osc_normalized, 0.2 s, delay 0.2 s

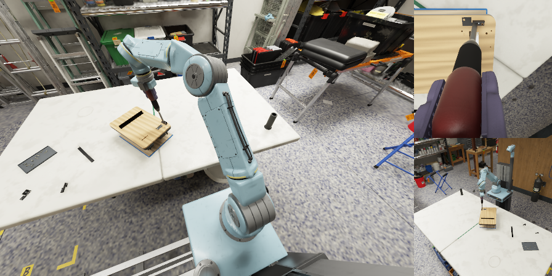R 622 203 283, -1 -9 -100, -65 -76 8, 34. Base. Camera 11 159 673, 59 -21 -78, -34 -94 0

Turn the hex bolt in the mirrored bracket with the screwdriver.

[0.007, -0.011, 0.001, 0.006, 0.015, 0.001, 0.31, 0.000, 0.000, 0.000]
